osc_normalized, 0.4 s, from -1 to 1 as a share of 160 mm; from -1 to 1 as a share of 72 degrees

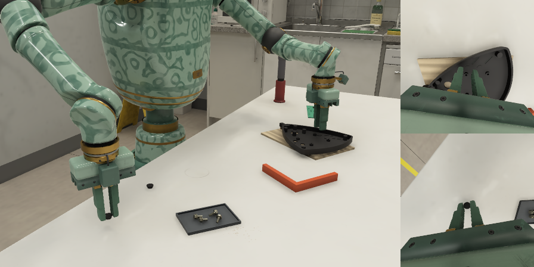R 283 -591 36, 0 2 -100, 49 87 2, 15. L 524 112 46, 3 2 -100, 71 -71 1, 20. Base. Camera 783 -1113 455, -46 82 -34, 87 49 0

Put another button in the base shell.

[0.158, 0.390, 0.135, 0.183, -0.084, -0.095, 1.00, 0.002, 0.317, 0.169, 0.000, 0.000, 0.000, 1.00, 0.000, 0.000, 0.000]
